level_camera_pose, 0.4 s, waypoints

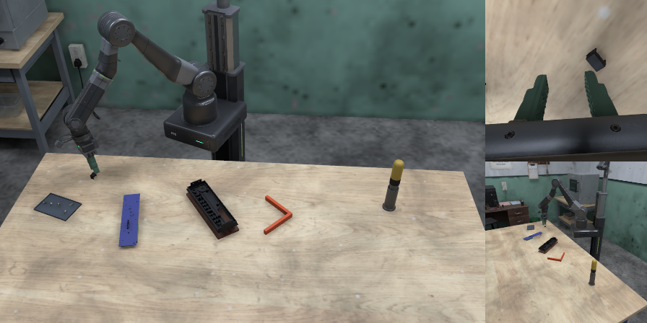R -595 1280 1522, 20 96 -20, -52 27 81, 40. Base. Camera 1344, -1 64 77, 100 2 0
R351820630520596480448527581040 B500500500

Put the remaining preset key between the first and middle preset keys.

R348822632542588478485530594040
